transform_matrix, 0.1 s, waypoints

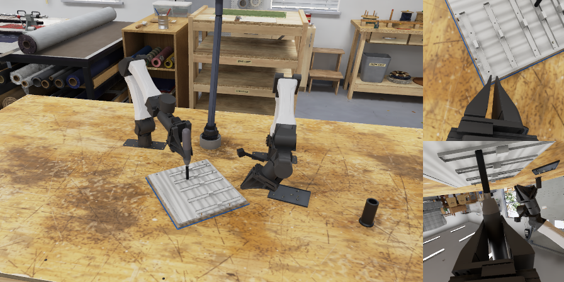R 319 -35 133, 67 69 -29, -72 70 1, 31. L 386 185 68, 8 -50 -86, -100 -5 -7, 9. Camera 1373 222 798, -86 -14 -49, -17 99 2
right matrix: -0.206 -0.716 0.667 0.319 -0.204 0.698 0.687 -0.035 -0.957 0.005 -0.290 0.133; gripper: 0.031
left matrix: 0.015 -0.996 0.084 0.386 -0.866 -0.054 -0.498 0.185 0.500 -0.065 -0.863 0.068; gripper: 0.009

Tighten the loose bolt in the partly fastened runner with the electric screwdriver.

right matrix: -0.207 -0.720 0.662 0.319 -0.211 0.694 0.689 -0.035 -0.955 0.003 -0.296 0.132; gripper: 0.027
left matrix: 0.153 -0.983 0.104 0.385 -0.948 -0.176 -0.264 0.287 0.277 -0.058 -0.959 0.054
